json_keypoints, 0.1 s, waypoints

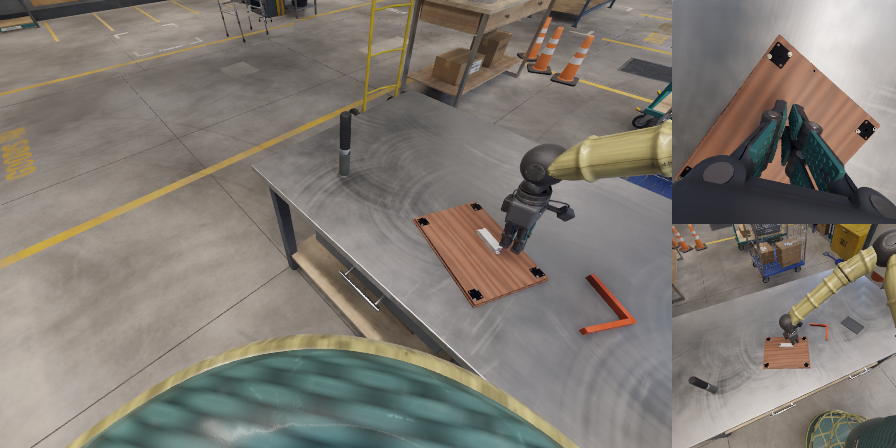R 626 -361 80, -12 -16 -98, -79 62 0, 6. Camera 126 14 662, 63 12 -77, 19 -98 0
{"arm": {"points": [640.8, -342.2, 198.0, 636.2, -369.0, 80.4, 615.7, -352.9, 80.4]}}

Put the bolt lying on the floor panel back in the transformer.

{"arm": {"points": [615.1, -369.1, 180.3, 624.6, -374.5, 60.3, 613.6, -357.4, 60.4]}}
